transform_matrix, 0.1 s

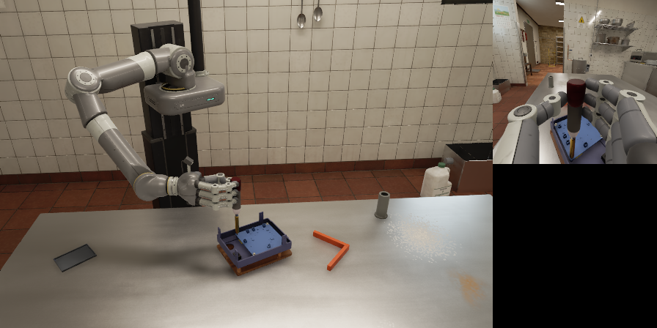R 599 -67 222, 60 80 -1, 80 -60 2, 27, tips 0 -24 175, 30 26 178, 0 26 178, -30 24 177. Base. Camera 1544 -600 883, -75 47 -47, 53 84 -2
matrix: -0.007 0.803 0.596 0.599 0.019 -0.596 0.803 -0.067 1.000 0.017 -0.011 0.222; gripper: 0.027; thumb: 0.000 -0.024 0.175; index: 0.030 0.026 0.178; middle: 0.000 0.026 0.178; ring: -0.030 0.024 0.177
base: 0.000 0.000 0.000

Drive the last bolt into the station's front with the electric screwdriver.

matrix: -0.007 0.803 0.596 0.599 0.019 -0.596 0.803 -0.067 1.000 0.017 -0.011 0.220; gripper: 0.012; thumb: 0.000 0.004 0.162; index: 0.030 0.013 0.174; middle: 0.000 0.009 0.173; ring: -0.030 0.007 0.170
